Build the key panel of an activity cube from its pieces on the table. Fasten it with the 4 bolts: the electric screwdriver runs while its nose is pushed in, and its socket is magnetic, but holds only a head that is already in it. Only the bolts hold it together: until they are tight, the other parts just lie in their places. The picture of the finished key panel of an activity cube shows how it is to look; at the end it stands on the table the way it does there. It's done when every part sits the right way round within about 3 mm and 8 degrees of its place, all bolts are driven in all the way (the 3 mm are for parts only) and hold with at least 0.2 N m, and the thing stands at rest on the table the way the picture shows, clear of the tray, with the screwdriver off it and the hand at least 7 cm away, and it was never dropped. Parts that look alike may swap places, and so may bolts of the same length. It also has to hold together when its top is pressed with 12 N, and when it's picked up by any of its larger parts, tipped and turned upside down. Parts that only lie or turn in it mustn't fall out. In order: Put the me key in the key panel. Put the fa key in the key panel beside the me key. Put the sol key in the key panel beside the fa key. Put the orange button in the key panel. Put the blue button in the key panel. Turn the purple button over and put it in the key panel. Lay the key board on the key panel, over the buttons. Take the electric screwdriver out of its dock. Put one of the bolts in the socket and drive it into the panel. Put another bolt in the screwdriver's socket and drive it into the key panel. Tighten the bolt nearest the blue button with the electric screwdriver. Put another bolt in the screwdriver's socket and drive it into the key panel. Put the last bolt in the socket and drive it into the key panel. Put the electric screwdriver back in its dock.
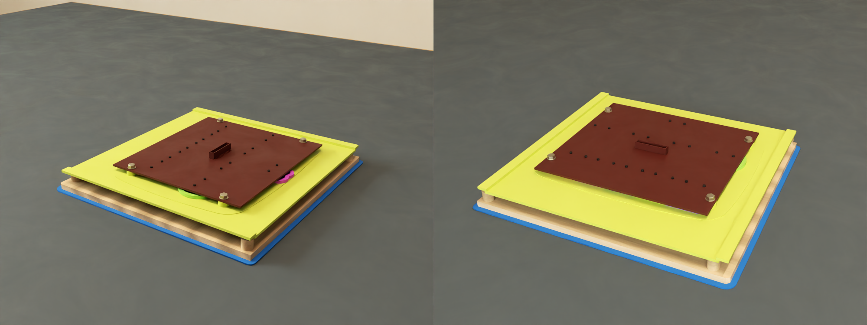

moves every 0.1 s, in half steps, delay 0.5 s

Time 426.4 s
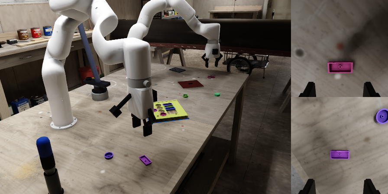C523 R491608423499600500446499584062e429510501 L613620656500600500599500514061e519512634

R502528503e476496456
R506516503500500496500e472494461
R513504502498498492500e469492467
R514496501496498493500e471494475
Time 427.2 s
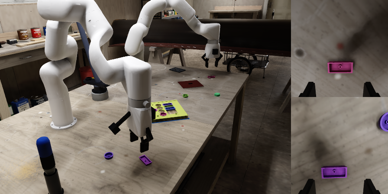C523 R489621422496600503447496585062e423509484 L613620656500600500599500514061e519512634

R502498499499500498500
hold
R500500500
hold
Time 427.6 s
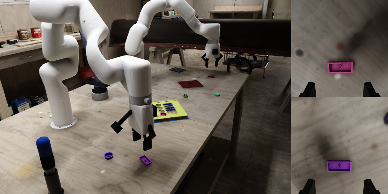C523 R491620423500600500446500584062e419508481 L613620656500600500599500514061e519512634

hold
hold
hold
hold
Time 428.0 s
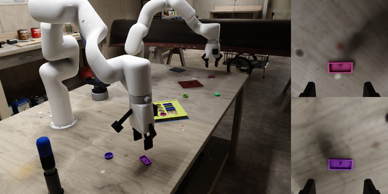C523 R491620422500600499446501584062e418508481 L613620656500600500599500514061e519512634

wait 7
R500502500
R500510500
R501520502
R499538503
R501552502500502500500
R499560503
R503552501
R503540501
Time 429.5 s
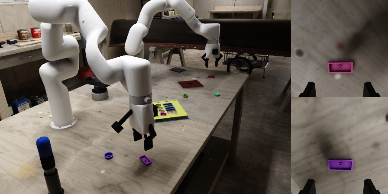C523 R491621422500600499446501584062e419509480 L613620656500600500599500514061e519512634

R499532503
R502516499
R500510500
hold
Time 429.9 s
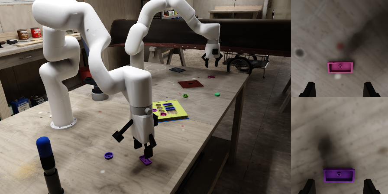C523 R492631423500600500447500585062e424512477 L613620656500600500599500514061e519512634

hold
hold
R500500500
hold
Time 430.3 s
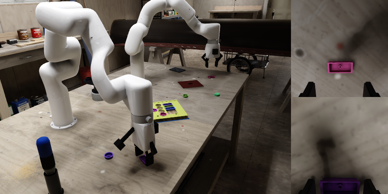C523 R492637423500600500447500584062e426514475 L613620656500600500599500514061e519512634

hold
hold
hold
hold
R500500500500500500482
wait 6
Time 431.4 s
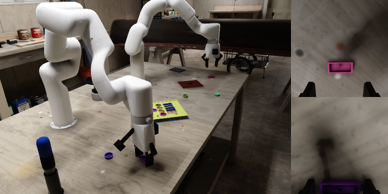C523 R492638423500600500447500584060e426514475 L613620656500600500599500514061e519512634

hold
hold
hold
hold
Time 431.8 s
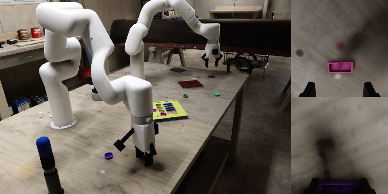C523 R492638423500600500447500585052e426514475 L613620656500600500599500514061e519512634

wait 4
R500494500
R500486500
R503476505
R504472514500496500500
R511470531500488500500
R519474549500482500500
R527482570500474500500
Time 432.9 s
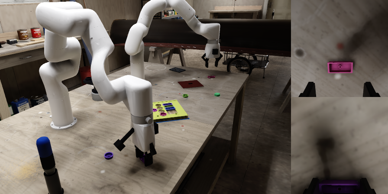C523 R492636423500600499447501584052e425513476 L613620656500600500599500514061e519512634

R530490582501470502500
R532498590501468502500
R536496593500468500500
R532496590500468500500
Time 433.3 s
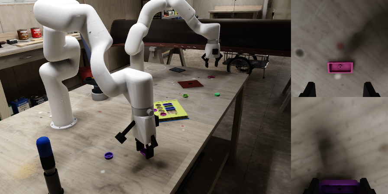C523 R494630429501600499440501580052e423510479 L613620656500600500599500514061e519512634

R534496594502466499500
R535496591500466500500
R531496588500468500500
R535496595500466500500
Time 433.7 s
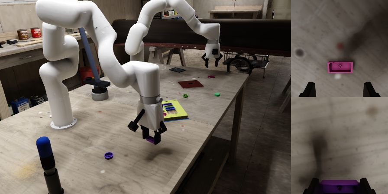C523 R501629447500600499424500565052e422509484 L613620656500600500599500514061e519512634

R536496593500466500500
R535498591500466500500
R534498589500468500500
R535496595502466499500
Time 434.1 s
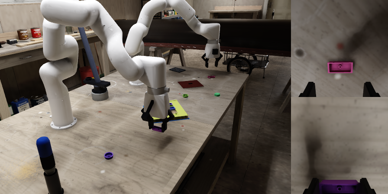C523 R508628467500600500410500544052e423508488 L613620656500600500599500514061e519512634

R534494594500466500500
R532496590500468500500
R535496591500468500500
R528504576500472500500
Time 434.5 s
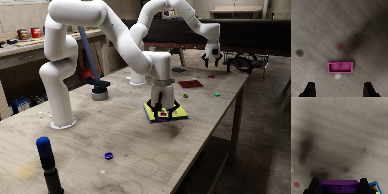C523 R515628487500600500402500520052e427510491 L613620656500600500599500514061e519512634

R523512563500476500500
R514520540500486500500
R509522523502492499500
R504522511
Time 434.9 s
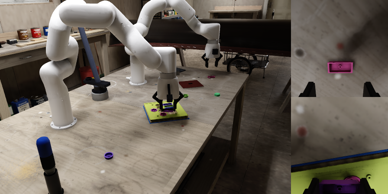C523 R523627506500600500400500496052e432512494 L613620656500600500599500514061e519512634

R503516505
hold
hold
R499500498
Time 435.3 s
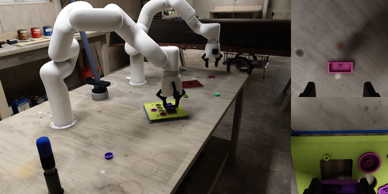C523 R526630516500600500401500483052e437516495 L613620656500600500599500514061e519512634

hold
hold
hold
hold
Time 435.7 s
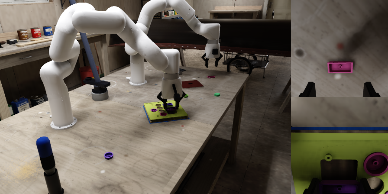C523 R526632517500600500402500483052e438517495 L613620656500600500599500514061e519512634

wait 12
R502506499
R503510498
R501508497
hold
hold
hold
hold
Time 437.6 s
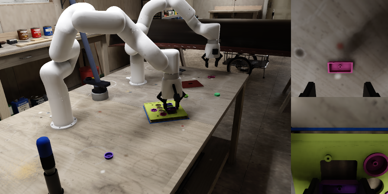C523 R526633517500600500402500483052e439517495 L613620656500600500599500514061e519512634

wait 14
R500502500
R500506500
hold
hold
hold
hold
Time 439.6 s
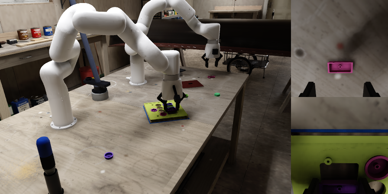C523 R527634516500600500402500483052e439517495 L613620656500600500599500514061e519512634

hold
hold
hold
hold
hold
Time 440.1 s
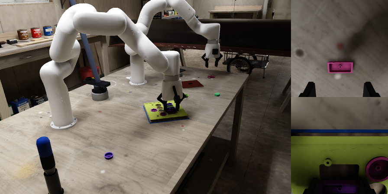C523 R527634516500600500401500483052e439518495 L613620656500600500599500514061e519512634

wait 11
R499500503
hold
R499500503
hold
hold
hold
hold
hold
R500500500500500500515
R500500500500500500504
hold
hold
hold
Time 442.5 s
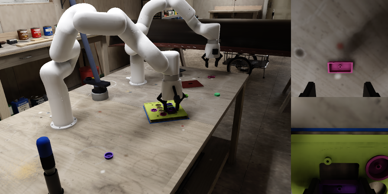C523 R526634517500600500402500483052e439518495 L613620656500600500599500514061e519512634

hold
hold
hold
hold
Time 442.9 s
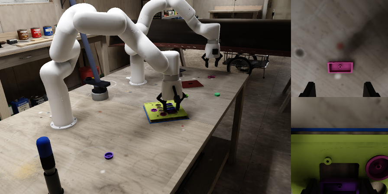C523 R526634517500600500402500483056e439518495 L613620656500600500599500514061e519512634

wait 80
R500498500
R500494500
R499486498
R494476494500502500500
R488468484500504500500
R476468468500508500500
R462474451500512500503
R450482439500514500500
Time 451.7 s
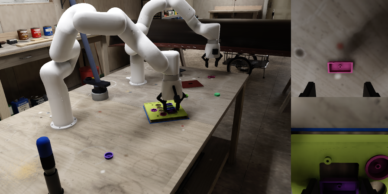C523 R526634517500600500402501483056e439517495 L613620656500600500599500514061e519512634

R445488435500516500497
R440490426501518502500
R438490425501518502494
R440490426500518500500
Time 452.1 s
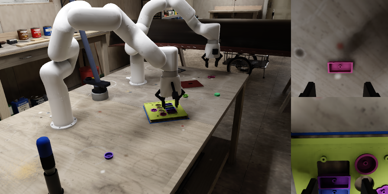C523 R522627512501600500401501487056e431512494 L613620656500600500599500514061e519512634

R441492428498518501500
R441490423499518503500
R443488427500518500500
R441490428500518500503
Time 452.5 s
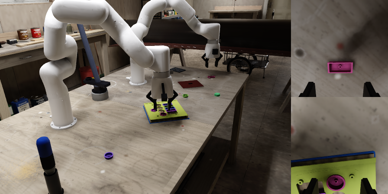C523 R511625497501600500400501499052e420506494 L613620656500600500599500514061e519512634

R441492428501518502497
R443490427500518500500
R442490425500518500496
R441490428498518501500
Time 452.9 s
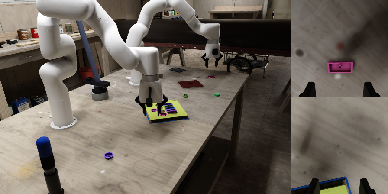C523 R498622481501600500401501513052e410503495 L613620656500600500599500514061e519512634

R441488428498518501500
R441486428500518500500
R440486426501518502500
R440486426500518500503
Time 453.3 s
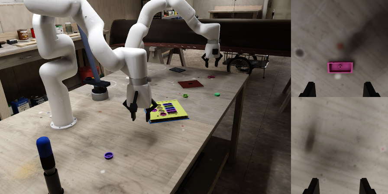C523 R485620466501600500403501526048e402501497 L613620656500600500599500514061e519512634

R441490428500518500497
R446496436498516501500
R457500446499514503500
R468508461500510500500
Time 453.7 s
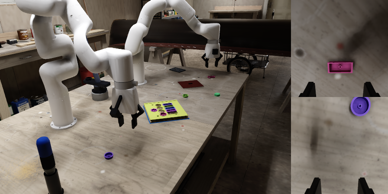C523 R473618450501600500408501538048e397501498 L613620656500600500599500514061e519512634

R481512476500506500500
R491512489
R497508495
hold
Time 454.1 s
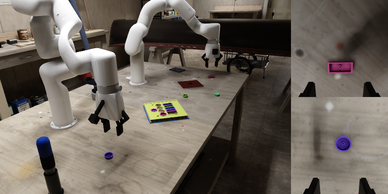C523 R461616436500600499413501549049e395501498 L613620656500600500599500514061e519512634

hold
hold
hold
hold
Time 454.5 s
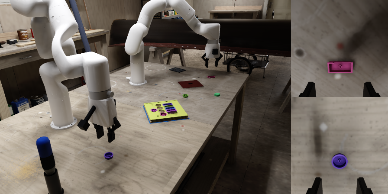C523 R457618431500600500415500553045e396501496 L613620656500600500599500514061e519512634

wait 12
L500508500
L500520500
L500538500
L502552499500498500500
L499558498
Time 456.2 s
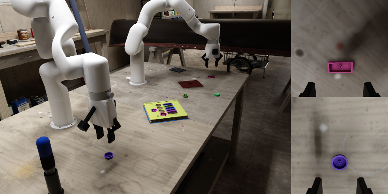C523 R457619431500600500415500553045e396501496 L613620656500600500599500514061e519512634

L499556498
L501542502
L501530502
L503518501
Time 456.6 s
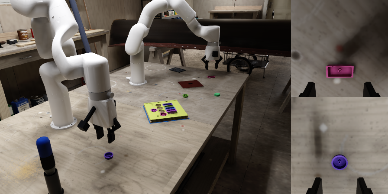C523 R457619431500600500415500553045e396501496 L613627656500600500599500515061e523515634

L502510499
hold
hold
hold
